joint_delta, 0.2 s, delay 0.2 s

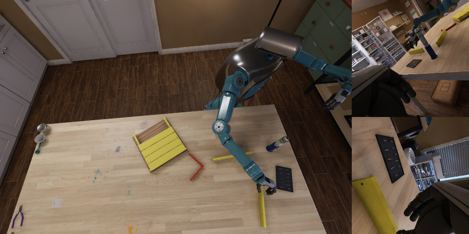R joints 64 52 -33 64 78 -53 -68, 691 -472 82, 43 -29 -85, 64 77 7, 28, tips 15 25 124, 21 68 125, 4 69 125. L joints 54 48 -20 93 100 -82 -39, 537 251 141, -2 -31 -95, -40 87 -28, 36, tips 15 -21 125, 21 -72 125, 4 -72 126. Torso joints 190. Base. Camera 473 -873 1157, -41 21 -89, 55 83 -6

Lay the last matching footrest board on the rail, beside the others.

R515454502403513519421501t500500500i500500500m500500500 L500500500500500500500499t500500500i500500500m500500500 B500500500
